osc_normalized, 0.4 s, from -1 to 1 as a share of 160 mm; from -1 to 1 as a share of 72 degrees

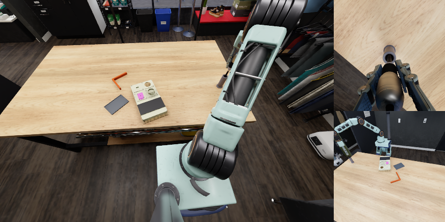R 560 -344 954, -1 0 -100, 52 85 -1, 30. Base. Camera -13 129 1427, 50 -5 -87, -9 -100 0

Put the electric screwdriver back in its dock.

[0.003, 0.008, -0.262, 0.000, 0.000, 0.000, 0.72, 0.000, 0.000, 0.000]
